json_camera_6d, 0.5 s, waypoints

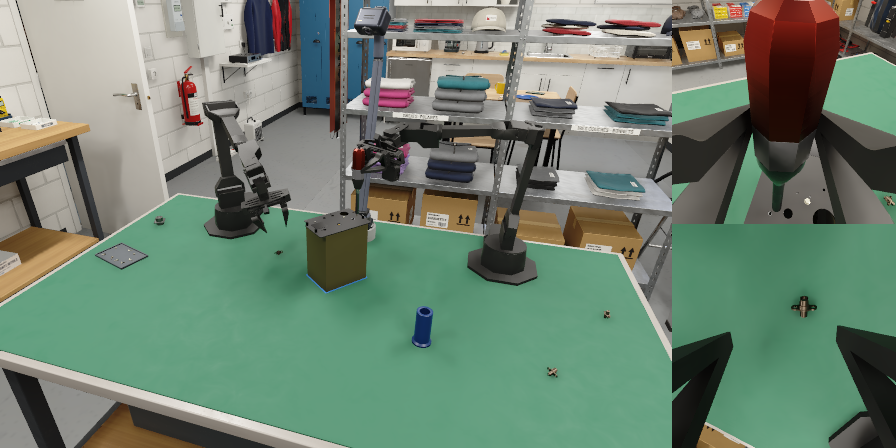R -192 6 1391, 24 81 53, -95 30 -4, 62. L 63 -148 1192, -68 58 -45, -71 -33 63, 33. Camera 1507, 0 -89 -45
{"right": {"position": [-0.192, 0.006, 1.391], "rotation": [0.191, 0.494, -0.848, -0.952, 0.303, -0.038], "gripper": 0.062}, "left": {"position": [0.063, -0.148, 1.192], "rotation": [-0.215, -0.743, -0.633, -0.705, -0.330, 0.627], "gripper": 0.033}}

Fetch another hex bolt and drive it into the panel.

{"right": {"position": [-0.205, 0.016, 1.410], "rotation": [0.652, 0.355, -0.670, -0.758, 0.316, -0.571], "gripper": 0.062}, "left": {"position": [0.063, -0.148, 1.192], "rotation": [-0.215, -0.743, -0.634, -0.706, -0.330, 0.627], "gripper": 0.028}}
